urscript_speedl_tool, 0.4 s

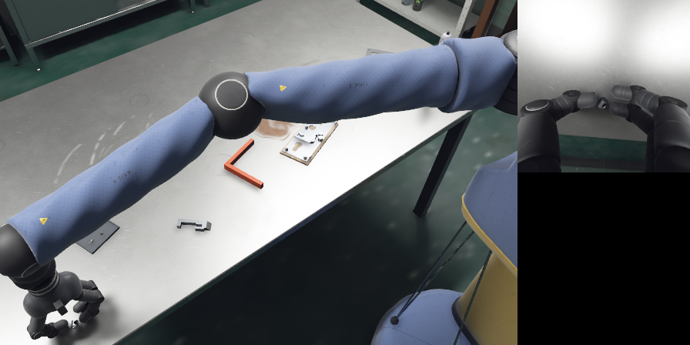R -419 990 416, 0 100 0, 77 0 64, 20, tips 0 -22 159, 15 21 160, -15 21 160. Base. Camera 997, 0 76 65, 100 0 0

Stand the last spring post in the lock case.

speedl(in_tool([0.001, 0.002, 0.012, 0.00, 0.00, 0.00]), a=5)
rq_move(221)
set_thumb([0.000, 0.000, 0.000])
set_index([0.000, 0.000, 0.000])
set_middle([0.000, 0.000, 0.000])
set_base([0.000, 0.000, 0.000])
